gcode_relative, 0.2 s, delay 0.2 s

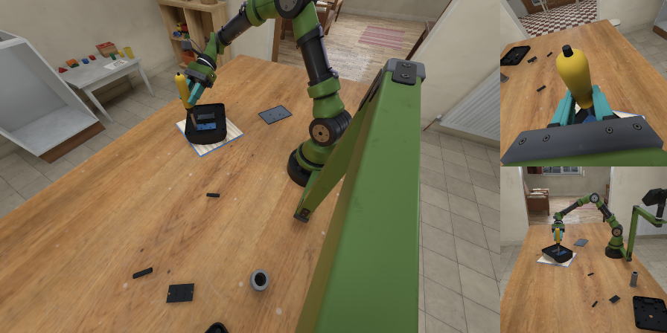R 470 77 201, 7 85 -53, 100 -8 0, 33. Camera 16 436 537, 29 -51 -81, -87 -49 0

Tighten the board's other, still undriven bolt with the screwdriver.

G91 G1 X-0.8 Y-0.5 Z-3.3 A0.0 B0.0 C0.0 S23.7
